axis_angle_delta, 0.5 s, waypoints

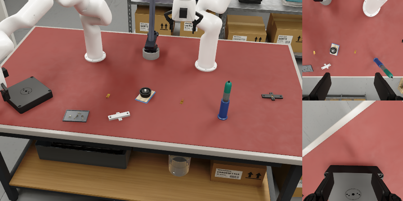R 581 -635 855, 0 1 -100, -56 -83 0, 80. L 340 194 1133, 0 0 -100, 0 100 0, 89. Camera 1718 254 1869, -76 -11 -64, -15 99 0

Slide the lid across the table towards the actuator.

right position: 0.1 -0.4 -0.2; rotation: -0.27 -0.24 -0.93 1.7
left position: 0.0 0.0 0.0
